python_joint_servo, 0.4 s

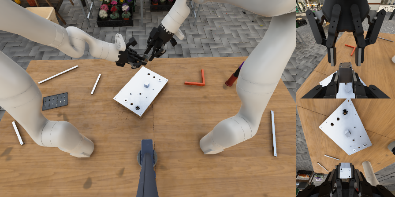R joints 19 24 2 89 -38 72 -75, 442 -22 298, -18 55 -82, -95 -31 0, 45. L joints 4 15 -12 127 -88 40 131, 430 18 266, 25 -78 -58, -95 -31 0, 25. Camera -94 -2 808, 49 -1 -87, -2 -100 0
right.servo_j([0.335, 0.411, 0.042, 1.555, -0.665, 1.264, -1.316])
right.gripper.move(0.045)
left.servo_j([0.062, 0.270, -0.213, 2.216, -1.539, 0.705, 2.293])
left.gripper.move(0.025)

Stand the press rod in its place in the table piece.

right.servo_j([0.345, 0.414, 0.039, 1.569, -0.669, 1.241, -1.315])
left.gripper.move(0.000)
